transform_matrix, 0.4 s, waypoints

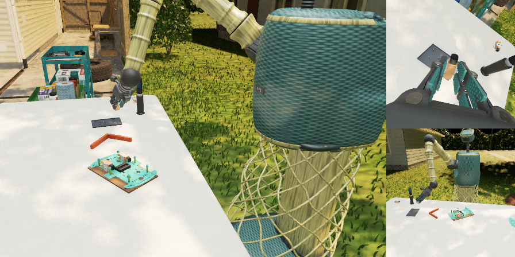R 697 -491 128, 25 -67 -70, -92 -40 5, 25. Base. Camera 777 937 599, -29 -87 -40, -95 31 3
matrix: 0.314 -0.916 0.248 0.697 -0.629 -0.396 -0.669 -0.491 0.711 0.054 -0.701 0.128; gripper: 0.025
base: 0.000 0.000 0.000

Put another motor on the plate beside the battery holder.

matrix: 0.439 -0.892 0.107 0.688 -0.815 -0.446 -0.370 -0.333 0.378 0.075 -0.923 0.132; gripper: 0.014
